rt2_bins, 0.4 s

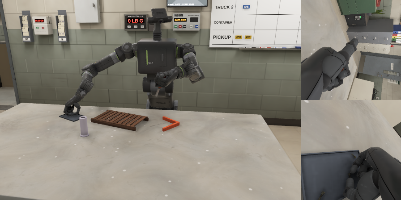R 505 -494 0, 0 0 -100, 35 -94 0, 4, tips 17 34 106, 18 61 108, 7 44 74, -10 40 66, -22 39 59. L 762 72 353, 22 -93 28, -80 -1 60, 0, tips 68 -94 80, 21 -39 70, 5 -32 61, -11 -31 60, -28 -41 71. Base. Camera 1976 270 618, -94 -16 -31, -16 99 -1

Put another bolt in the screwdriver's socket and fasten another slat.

0 128 128 127 128 128 128 255 128 132 128 128 124 128 128 128 128 128 128 128 128 128 128 128 128 128 128 128 128 255 128 128 128 128 128 128 128 128 128 128 128 128 128 128 128 128 128 128
